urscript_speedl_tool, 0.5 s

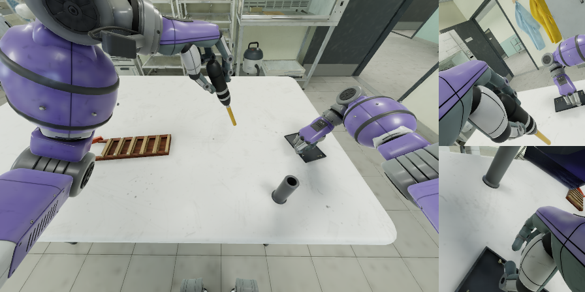R 324 453 351, -3 100 -2, -93 -4 -37, 9, tips 18 29 107, 18 64 108, 6 43 74, -10 40 66. L -1 149 308, 37 90 21, -73 43 -53, 22, tips 16 -25 125, 24 -62 125, 6 -61 126, -10 -43 56. Base. Head 0 50. Camera 1235, 0 77 64, 100 0 0

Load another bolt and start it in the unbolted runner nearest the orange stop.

speedl(in_tool([0.000, 0.002, 0.014, 0.00, 0.00, 0.08]), a=5) # right
rq_move(231) # right
set_thumb([0.000, 0.000, 0.000]) # right
set_index([0.000, 0.000, 0.000]) # right
set_middle([0.000, 0.000, 0.000]) # right
set_ring([0.000, 0.000, 0.000]) # right
speedl(in_tool([0.016, 0.003, -0.003, 0.00, -0.01, 0.00]), a=5) # left
rq_move(237) # left
set_thumb([0.000, 0.000, 0.000]) # left
set_index([0.000, 0.000, 0.000]) # left
set_middle([0.000, 0.000, 0.000]) # left
set_ring([0.000, 0.000, 0.000]) # left
set_base([0.000, 0.000, 0.000])
set_head([0.00, 0.00])
